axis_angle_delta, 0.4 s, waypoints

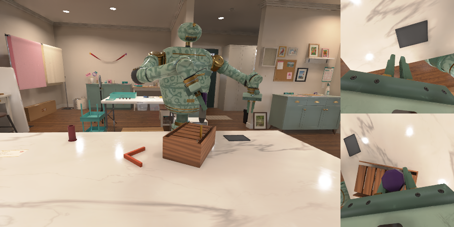R 574 -128 269, 18 45 -88, 93 -37 0, 30. L 379 330 188, 0 -1 -100, -64 -77 1, 13. Base. Camera 1278 -523 417, -93 30 -23, 31 95 2

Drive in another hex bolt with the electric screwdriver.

right position: -0.1 0.0 -0.4; rotation: -0.76 0.63 0.16 0.3; gripper: 0.0
left position: 0.0 0.0 0.0
base: 0.0 0.0 0.0
